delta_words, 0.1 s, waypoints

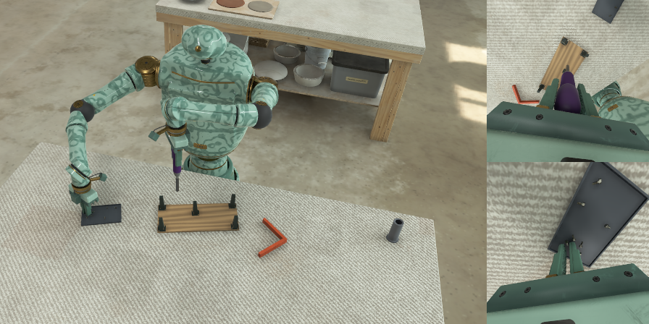R -503 1426 1343, 0 100 0, 79 0 -61, 8. L -154 1131 1334, -1 100 0, -39 0 92, 35. Base. Camera 1441, 5 65 76, 100 -7 0

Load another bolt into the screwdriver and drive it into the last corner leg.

R right 1 down 2 tipaway 0 close 8 L up 1 tipaway 0 close 10 B500499500
